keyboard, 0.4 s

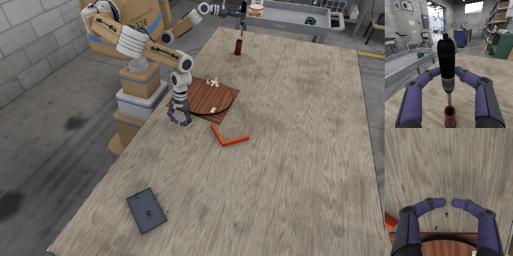R -56 799 806, -7 99 -12, -88 0 47, 9, tips 0 -13 130, 0 12 130. L 301 558 1503, 99 11 6, 6 0 -100, 23, tips 0 18 145, 0 -22 146. Base. Camera 824, 1 71 70, 100 -1 0

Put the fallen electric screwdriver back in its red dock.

R> x1 L> f6 w1 j3 x15
